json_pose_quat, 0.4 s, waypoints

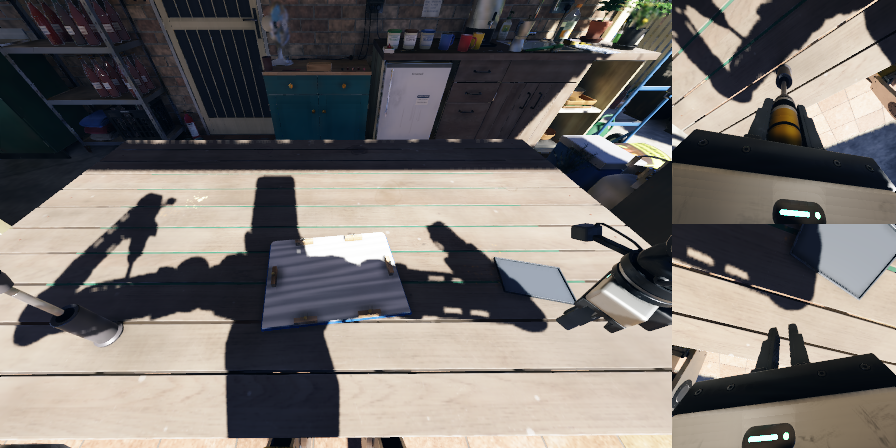R 270 -399 92, 0 0 -100, 50 -87 0, 14. L 258 460 237, 0 0 -100, -69 -72 0, 32. Base. Head 1 47. Camera 120 1 482, 68 1 -73, 2 -100 0
{"right": {"position": [0.270, -0.399, 0.092], "rotation": [0.002, 0.966, 0.258, 0.002], "gripper": 0.014}, "left": {"position": [0.258, 0.460, 0.237], "rotation": [0.001, 0.929, -0.371, -0.001], "gripper": 0.032}, "base": [0.000, 0.000, 0.000], "head": [0.016, 0.821]}

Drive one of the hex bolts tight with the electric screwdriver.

{"left": {"position": [0.282, 0.379, 0.227], "rotation": [0.082, 0.904, -0.382, 0.172], "gripper": 0.020}, "head": [0.016, 0.819]}
